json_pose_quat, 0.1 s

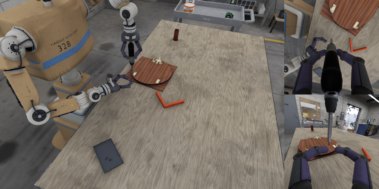R 400 59 126, 52 86 -1, 85 -52 4, 15, tips 0 -16 130, 0 15 131. L 404 84 262, 4 -3 -100, 89 46 2, 23, tips 0 20 146, 0 -20 146. Base. Camera 762 -677 824, -25 65 -71, 93 37 1
{"right": {"position": [0.400, 0.059, 0.126], "rotation": [0.333, -0.612, -0.361, -0.620], "gripper": 0.015, "thumb": [0.000, -0.016, 0.130], "index": [0.000, 0.015, 0.131]}, "left": {"position": [0.404, 0.084, 0.262], "rotation": [0.025, 0.521, 0.853, -0.005], "gripper": 0.023, "thumb": [0.000, 0.020, 0.146], "index": [0.000, -0.020, 0.146]}, "base": [0.000, 0.000, 0.000]}

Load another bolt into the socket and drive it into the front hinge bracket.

{"right": {"position": [0.397, 0.028, 0.122], "rotation": [0.299, -0.577, -0.439, -0.620], "gripper": 0.007, "thumb": [0.000, -0.012, 0.128], "index": [0.000, 0.009, 0.128]}, "left": {"position": [0.394, 0.105, 0.249], "rotation": [0.021, 0.498, 0.867, -0.002], "gripper": 0.008, "thumb": [0.000, -0.003, 0.136], "index": [0.000, 0.015, 0.128]}}
